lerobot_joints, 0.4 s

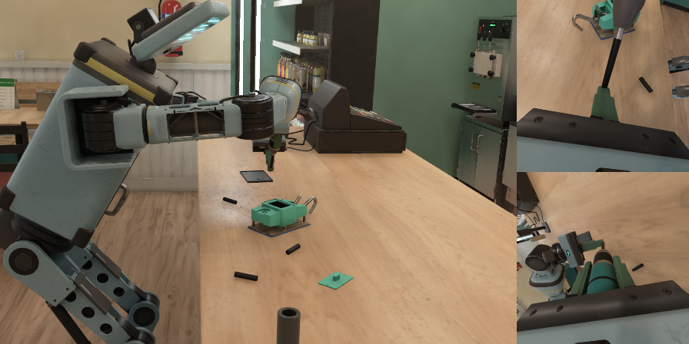R joints 124 3 -87 77 -76 55 -108, 515 184 217, 1 64 -77, 0 -77 -64, 37. L joints 90 65 -64 92 121 -72 106, 512 297 97, 0 -71 -70, -100 0 0, 0. Torso joints 361. Base. Camera 293 -1575 578, 9 96 -26, 100 -9 2
{"right_j1.pos": 124.2, "right_j2.pos": 2.6, "right_j3.pos": -87.3, "right_j4.pos": 77.5, "right_j5.pos": -75.6, "right_j6.pos": 55.0, "right_j7.pos": -108.2, "right_grip.pos": 33, "left_j1.pos": 90.0, "left_j2.pos": 65.3, "left_j3.pos": -64.3, "left_j4.pos": 92.0, "left_j5.pos": 120.9, "left_j6.pos": -71.9, "left_j7.pos": 106.1, "left_grip.pos": 0, "t1.pos": 360.8, "forward.pos": 0.0, "left.pos": 0.0, "turn_left.pos": 0.0}

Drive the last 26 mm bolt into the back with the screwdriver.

{"right_j1.pos": 123.9, "right_j2.pos": 2.2, "right_j3.pos": -87.5, "right_j4.pos": 77.1, "right_j5.pos": -75.8, "right_j6.pos": 54.7, "right_j7.pos": -108.3, "right_grip.pos": 0, "left_j1.pos": 90.0, "left_j2.pos": 65.3, "left_j3.pos": -64.2, "left_j4.pos": 92.3, "left_j5.pos": 121.2, "left_j6.pos": -71.6, "left_j7.pos": 106.3, "left_grip.pos": 0, "t1.pos": 360.9, "forward.pos": 0.0, "left.pos": -0.1, "turn_left.pos": 0.0}
